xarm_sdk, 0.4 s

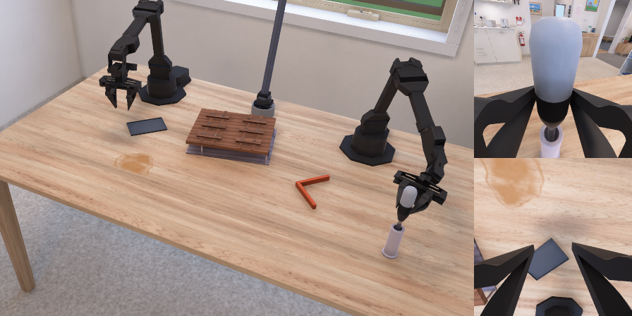R 446 -395 156, 0 0 -100, 19 -98 0, 48. L 584 652 187, 92 -27 -28, -28 -96 -1, 37. Camera 1721 614 1085, -74 -31 -59, -42 91 4
right.set_servo_cartesian([445.8, -395.0, 155.5, 179.8, 0.2, 10.8])
right.set_gripper_position(620)
left.set_servo_cartesian([583.9, 651.6, 186.5, -178.0, -73.6, -18.3])
left.set_gripper_position(470)

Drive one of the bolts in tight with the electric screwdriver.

right.set_servo_cartesian([445.7, -395.0, 155.5, 179.7, 0.2, 10.8])
right.set_gripper_position(618)
left.set_servo_cartesian([583.9, 651.8, 239.3, -178.4, -73.7, -17.7])
left.set_gripper_position(341)
